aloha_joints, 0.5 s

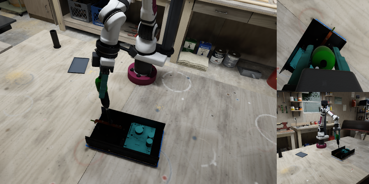R joints 0 12 106 -22 58 43, 406 -23 999, 23 -9 -97, -80 -58 -13, 37. Camera 760 214 1432, -67 -20 -72, -36 93 8
[0.002, 0.202, 1.849, -0.390, 1.014, 0.753, 0.46]

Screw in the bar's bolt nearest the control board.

[-0.030, 0.217, 1.844, -0.431, 1.017, 0.805, 0.25]
